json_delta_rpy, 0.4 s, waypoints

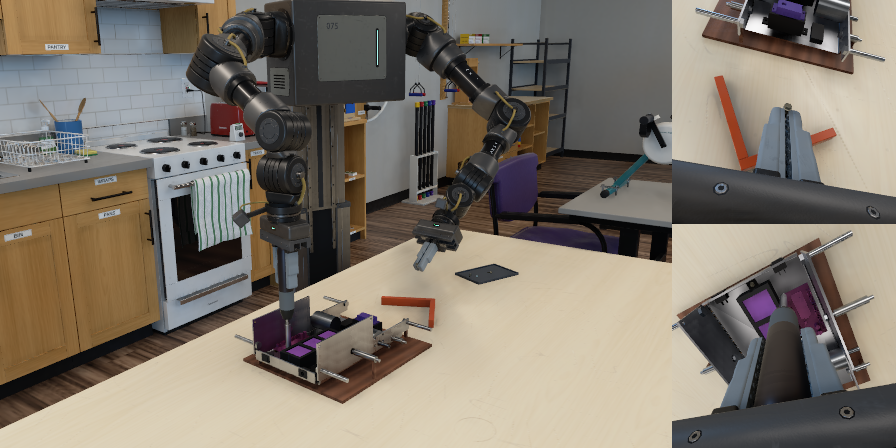R 578 -430 181, 0 0 -100, -99 -11 0, 30. L 476 -26 108, 27 -75 -60, -94 -34 0, 2. Base. Camera 1646 -928 602, -84 48 -26, 50 87 -2

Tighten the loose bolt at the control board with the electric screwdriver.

{"right": {"position": {"x": -0.5, "y": 1.7, "z": -5.1}, "rotation": {"roll": -0.1, "pitch": 0.0, "yaw": 0.0}, "grip": 0.00}, "left": {"position": {"x": -0.1, "y": 0.1, "z": 0.1}, "rotation": {"roll": 0.0, "pitch": 0.1, "yaw": 0.1}, "grip": 0.00}}
